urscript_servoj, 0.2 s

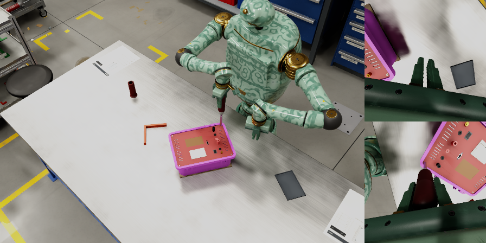R joints 89 0 -73 98 136 -137 -139, 377 65 286, 1 1 -100, 96 29 1, 35. L joints 84 69 -90 136 109 -102 129, 339 270 170, 0 0 -100, -50 87 0, 8. Torso joints 326. Base. Camera 1219 861 1521, -38 -52 -76, -76 65 -6
servoj([1.5558, -0.0013, -1.2724, 1.7157, 2.3664, -2.3970, -2.4193]) # right
rq_move(175) # right
servoj([1.4622, 1.2064, -1.5715, 2.3660, 1.9021, -1.7766, 2.2439]) # left
rq_move(236) # left
set_torso([0.326])
set_base([0.000, 0.000, 0.0000])

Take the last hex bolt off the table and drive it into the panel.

servoj([1.5450, -0.0019, -1.2731, 1.7118, 2.3566, -2.3968, -2.4252]) # right
rq_move(203) # right
servoj([1.4624, 1.2062, -1.5713, 2.3649, 1.9026, -1.7767, 2.2430]) # left
rq_move(234) # left
set_base([0.000, 0.000, 0.0001])
